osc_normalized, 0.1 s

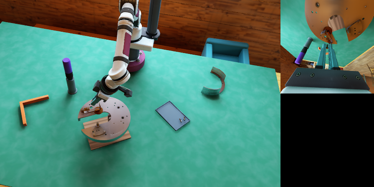R 453 -61 186, -12 -45 -89, 99 -2 -12, 8. Camera 1067 175 1042, -63 -6 -77, -18 98 7

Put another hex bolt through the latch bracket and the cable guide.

[0.013, -0.030, -0.033, 0.028, -0.036, -0.095, 0.99]
